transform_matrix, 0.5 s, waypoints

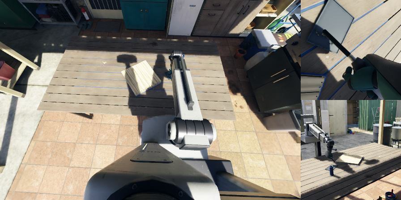R 531 31 84, -40 61 -69, -11 -78 -62, 0, tips 35 66 101, 18 32 74, 5 29 74, -9 26 68, -20 27 68. Base. Camera 10 173 884, 36 1 -93, 3 -100 0
matrix: 0.911 -0.113 -0.397 0.531 0.169 -0.777 0.607 0.031 -0.377 -0.619 -0.689 0.084; gripper: 0.000; thumb: 0.035 0.066 0.101; index: 0.018 0.032 0.074; middle: 0.005 0.029 0.074; ring: -0.009 0.026 0.068; little: -0.020 0.027 0.068
base: 0.000 0.000 0.000

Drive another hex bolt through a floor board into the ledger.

matrix: 0.890 -0.455 0.008 0.560 -0.234 -0.442 0.866 0.087 -0.391 -0.773 -0.500 0.099; thumb: 0.034 0.068 0.101; index: 0.020 0.032 0.074; ring: -0.009 0.027 0.055; little: -0.018 0.028 0.047
